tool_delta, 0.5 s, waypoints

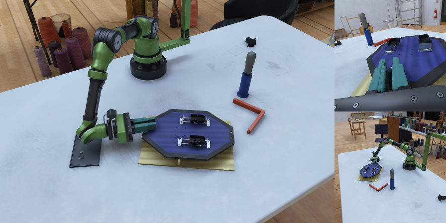R -58 704 694, 98 3 22, 22 0 -98, 13. Camera 768, -1 68 73, 100 1 0

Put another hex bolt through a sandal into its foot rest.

R511500505504496500487
